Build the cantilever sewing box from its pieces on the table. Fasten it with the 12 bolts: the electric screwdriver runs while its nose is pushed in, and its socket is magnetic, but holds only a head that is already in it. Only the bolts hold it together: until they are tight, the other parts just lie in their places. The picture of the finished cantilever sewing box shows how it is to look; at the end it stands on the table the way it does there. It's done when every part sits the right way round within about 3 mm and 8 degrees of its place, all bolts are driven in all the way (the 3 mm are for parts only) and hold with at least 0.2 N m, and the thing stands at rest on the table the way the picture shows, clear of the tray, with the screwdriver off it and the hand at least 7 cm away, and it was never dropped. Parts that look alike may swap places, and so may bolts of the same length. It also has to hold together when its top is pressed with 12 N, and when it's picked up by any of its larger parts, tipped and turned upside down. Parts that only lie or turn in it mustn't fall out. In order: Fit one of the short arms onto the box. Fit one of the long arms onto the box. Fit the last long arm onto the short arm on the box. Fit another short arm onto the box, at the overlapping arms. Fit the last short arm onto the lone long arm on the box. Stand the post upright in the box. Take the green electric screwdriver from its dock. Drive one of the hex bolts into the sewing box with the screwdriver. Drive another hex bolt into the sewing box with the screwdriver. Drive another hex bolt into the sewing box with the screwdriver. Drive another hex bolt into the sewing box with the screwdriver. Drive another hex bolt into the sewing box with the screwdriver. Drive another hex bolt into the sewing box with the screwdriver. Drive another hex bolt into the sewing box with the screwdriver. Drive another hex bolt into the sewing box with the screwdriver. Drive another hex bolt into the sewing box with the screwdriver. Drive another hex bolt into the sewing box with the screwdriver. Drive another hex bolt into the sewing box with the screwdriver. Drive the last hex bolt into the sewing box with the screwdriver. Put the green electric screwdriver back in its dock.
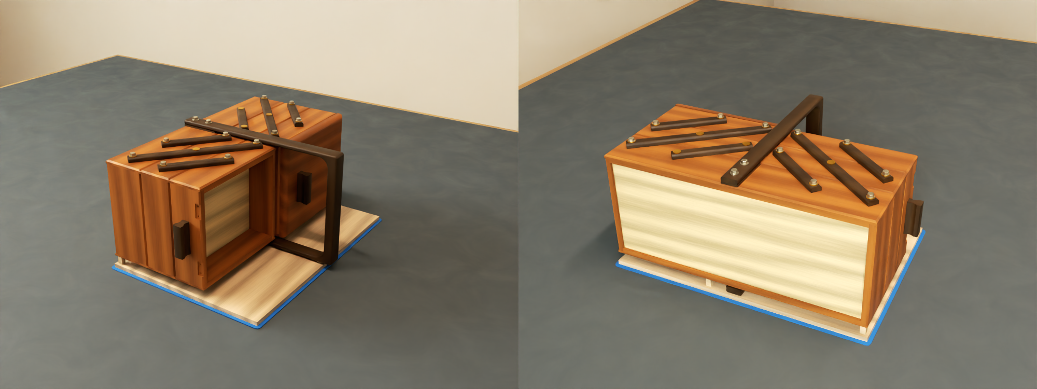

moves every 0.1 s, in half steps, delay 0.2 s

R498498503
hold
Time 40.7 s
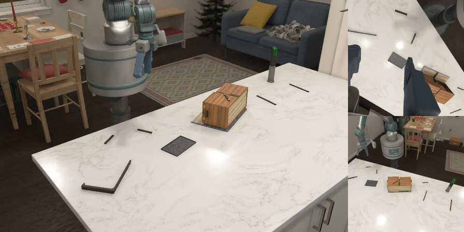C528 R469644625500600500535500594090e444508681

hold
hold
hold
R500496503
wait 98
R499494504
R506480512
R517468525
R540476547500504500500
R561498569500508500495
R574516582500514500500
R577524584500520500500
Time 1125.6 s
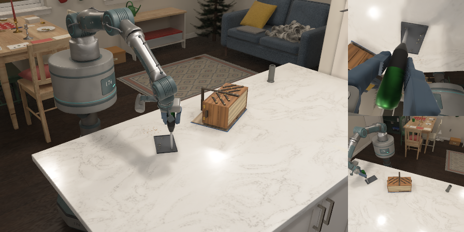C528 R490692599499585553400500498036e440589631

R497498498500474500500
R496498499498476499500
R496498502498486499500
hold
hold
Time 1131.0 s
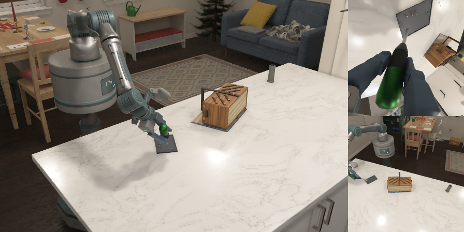C528 R491693577555575538538437568036e422587620

R461518479529552511500
R457520484529552511500
R455520487529552511500
R454520491531552512500
R455520497533552512500
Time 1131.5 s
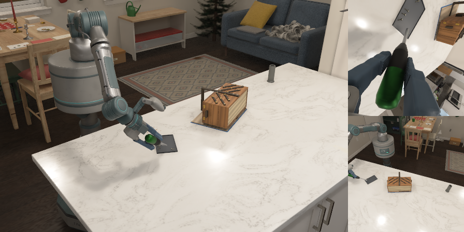C528 R481698571563572529568431525036e415587617

R457522501533552512500
R456522505533550512500
R456522510533550512500
R455520514536550512500
R457518518536548512500
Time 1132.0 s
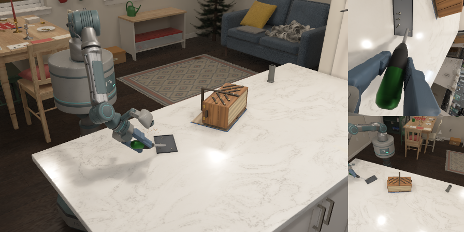C528 R471705570567571521574439472036e409586615

R459516522536548512500
R461514526536548512500
R463512530539548511500
R462512534539548511500
R466508537538546513500
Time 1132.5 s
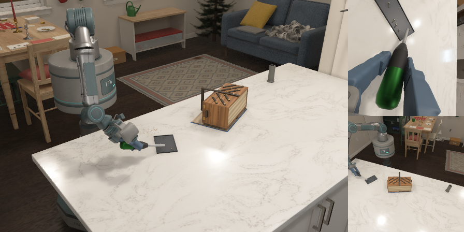C528 R461710576568572515556462426036e404583615

R472502539536544512500
R477498538533542512500
R480500535530536510500
R487502528522528507500
R500510520514516505500
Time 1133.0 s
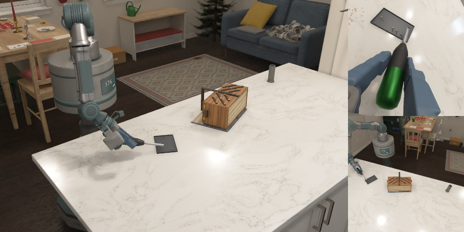C528 R454712584566574511524493403036e402578616

R509514514506506502500
R508510509
hold
R497494500500502500500
hold
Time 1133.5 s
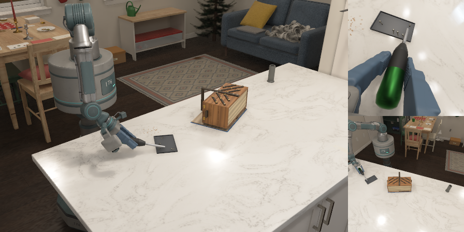C528 R455716587565575511517500401036e403579616

hold
hold
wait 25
R505496504
R512500504
R518504503
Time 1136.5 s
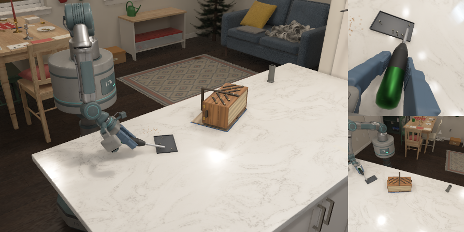C528 R455716586565575510516500401036e403579616

R519506501
R518506503501500498500
R515504506
R515500506
R516496505
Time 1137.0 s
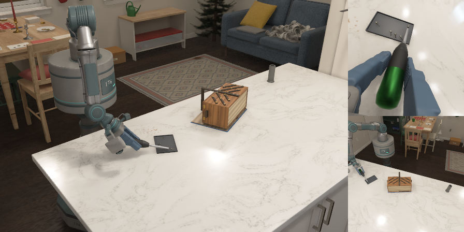C528 R460718587565575511516500401036e407582616

R519496504
R518496506
R514496505
hold
hold
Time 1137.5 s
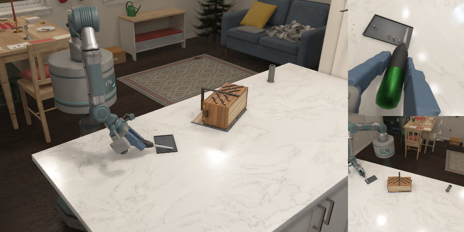C528 R465718588566575511516500401036e410582617

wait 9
R500496503
hold
hold
R499496502
hold
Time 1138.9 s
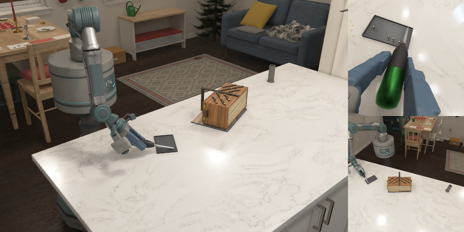C528 R465718588566575511516500401036e410583617

R499498502
R499498502499500502500
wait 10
R500498503
R500500503
R502500504
R502502504
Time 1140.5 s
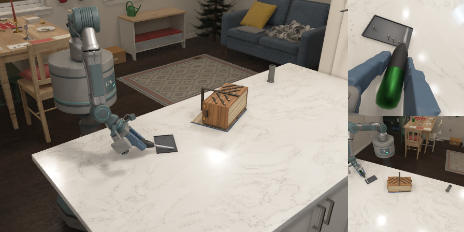C528 R465718587566574511517500401036e410583617

hold
hold
R503500502
hold
R505500504
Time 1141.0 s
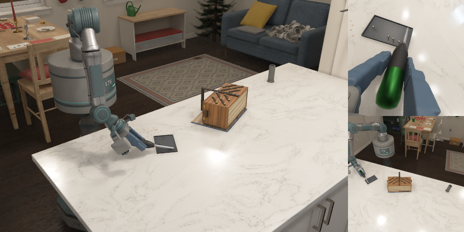C528 R465719587566574511517500401036e410584616

hold
hold
hold
R504502505
hold
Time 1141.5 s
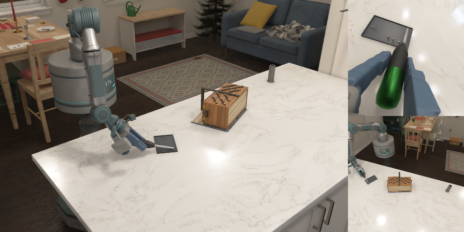C528 R465719587566574511517500401036e410584617

hold
R505500504
hold
R505500504
hold
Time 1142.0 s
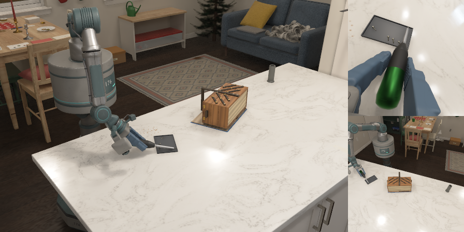C528 R466719587566574511516500401036e411584617

hold
hold
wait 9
R502498504
R493490502
R482478501
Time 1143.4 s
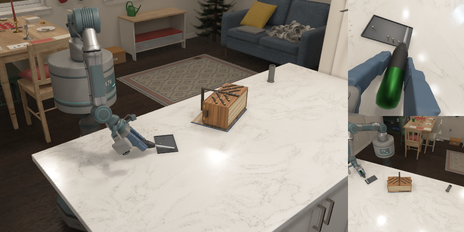C528 R466719587566574511516500401036e411584617

R471472499
R461472496
R456480495
R458486496
R474490498
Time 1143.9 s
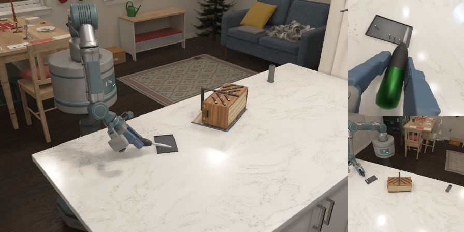C528 R460715587565575511516500401036e406579617

hold
hold
hold
hold
hold
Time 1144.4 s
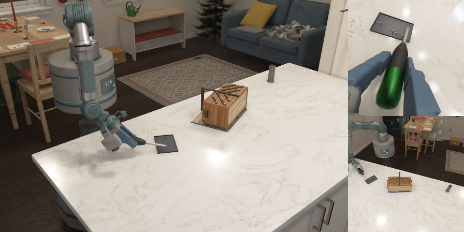C528 R455714586565575511516500401036e403578616

hold
R498496503
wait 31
R500484503
R505460504498498499500
R512434507494492498500
R528416513487482498500
R544414518480472497500
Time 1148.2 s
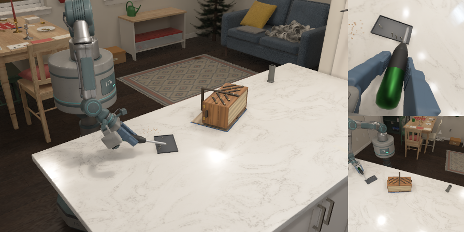C528 R457708586565575511518498402036e404573618

R556420521475464497500
R563430522471456496500
R572434520468452494500
R579438521466450492500
R583442526468450494500
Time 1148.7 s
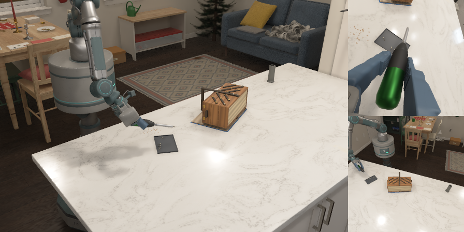C528 R471690591563576514548475416036e412559628

R586444531468448494500
R586446538466448492500
R587446544467448491500
R586448548467450491500
R588448549469450492500
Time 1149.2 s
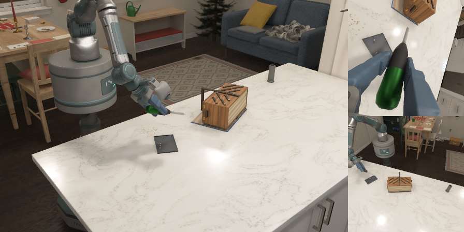C528 R493677599560578519576452456036e423552638

R590452553470448490500
R589454558470448490500
R587458564469448488500
R585458570471450489500
R583458573471450489500
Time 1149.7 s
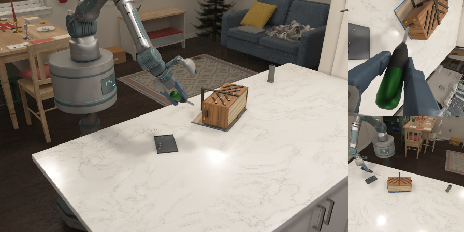C528 R516666612556579524580441508036e433549649

R582456575471450489500
R578456577471450489500
R574458582472452487500
R571462586474452488500
R567464591474452488500
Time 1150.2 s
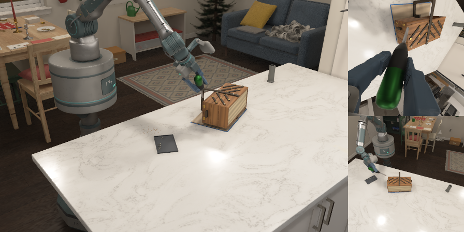C528 R536657631552581527560443556036e442547661

R564466592474450488500
R562466595473450485500
R558468600473450485500
R554468602473450485500
R551468602475450487500
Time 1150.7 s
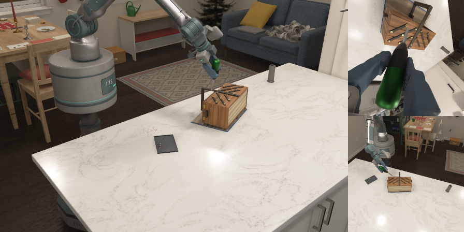C528 R553649655548582530522455587036e449546673

R550470604475448487500
R548476607473448485500
R545482608473448485500
R542486608475448484500
R541490607475450484500
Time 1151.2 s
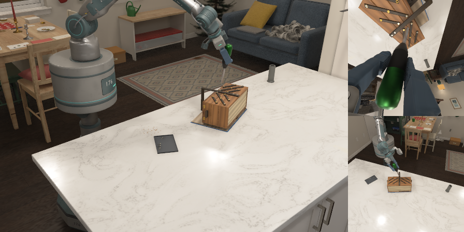C528 R566644681544584532476477594036e455547686

R539494603477454483500
R539500596482460487500
R540512581487470491500
R532524561493482492500
R518532533498492496500
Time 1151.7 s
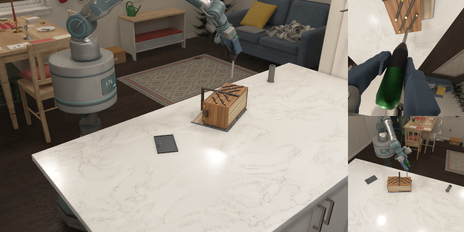C528 R577645706541585533441498580036e463553698

R503530510
R498516496501500498500
hold
R495494496500500500500
hold
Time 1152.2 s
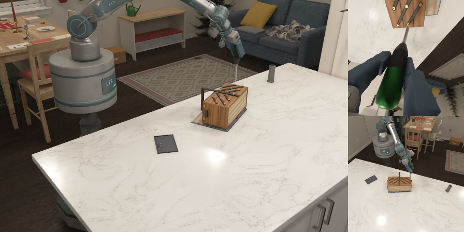C528 R580652710542584534437500578036e466557699

hold
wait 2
R497496498498500499500
hold
hold
R496494499
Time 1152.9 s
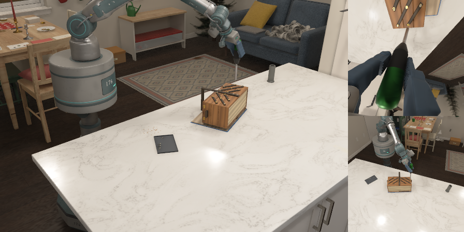C528 R580652710542585533437500578036e466557699

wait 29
R497496498
R497500498
R496506495
R496508495
R496506495
R497502498
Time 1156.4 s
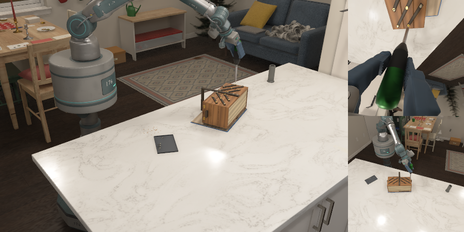C528 R580654710541585533437500578036e466558699

R496502499
R496502499
hold
R497496498
hold
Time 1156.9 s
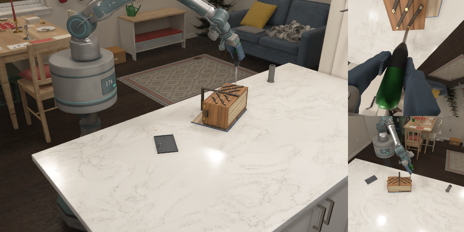C528 R580655710541585533437500578036e467559699

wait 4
R497498498
R497504498
R496508499
R496508499
R496508499
R497510498
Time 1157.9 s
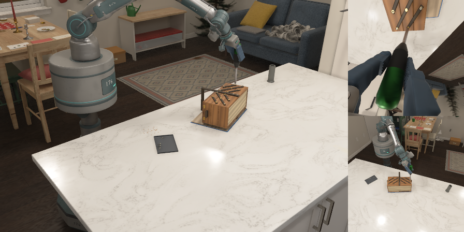C528 R580657710541585533437500578036e467560699

hold
hold
R497506498
R497508498
hold
